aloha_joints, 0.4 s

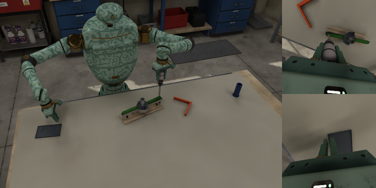R joints 59 79 -60 99 -115 87 -92, 451 -434 59, 5 20 -98, 99 -11 3, 9. L joints 97 54 -69 117 146 -134 -52, 447 245 240, 0 -1 -100, 25 -97 1, 36. Torso joints 251. Base. Camera 1556 -194 1159, -72 20 -66, 27 96 0
[1.697, 0.949, -1.210, 2.047, 2.545, -2.346, -0.915, 0.33, 1.033, 1.371, -1.055, 1.735, -2.001, 1.514, -1.601, 0.08, 0.251, 0.000, 0.000, 0.000]

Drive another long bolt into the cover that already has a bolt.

[1.707, 0.947, -1.218, 2.048, 2.551, -2.354, -0.906, 0.24, 1.071, 1.357, -1.097, 1.506, -2.146, 1.598, -1.842, 0.09, 0.251, 0.000, 0.000, 0.000]
